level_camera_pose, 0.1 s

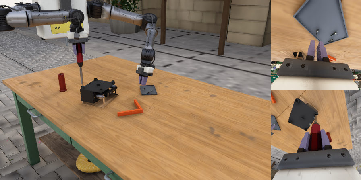R -298 298 1235, -1 100 0, -93 -1 -38, 30. L 36 544 1406, -18 96 -19, 73 0 -69, 11. Base. Camera 1363, -1 39 92, 100 2 0
R426575559499600500407499462030 L509636602482596481573500431011 B500500500

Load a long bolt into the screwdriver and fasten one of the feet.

R426575558499600500407499462000
